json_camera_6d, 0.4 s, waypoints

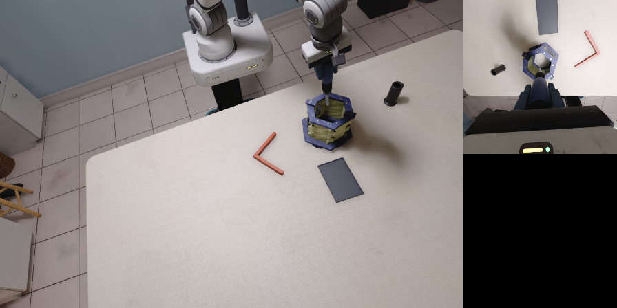R 268 -232 795, 31 37 87, -91 38 16, 34. Base. Camera 937, -17 -50 -85
{"arm": {"position": [0.268, -0.232, 0.795], "rotation": [0.270, 0.848, -0.456, -0.911, 0.379, 0.165], "gripper": 0.034}, "base": [0.000, 0.000, 0.000]}

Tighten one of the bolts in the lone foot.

{"arm": {"position": [0.342, -0.231, 0.774], "rotation": [0.244, 0.802, -0.545, -0.946, 0.321, 0.048], "gripper": 0.020}, "base": [0.000, 0.000, 0.000]}
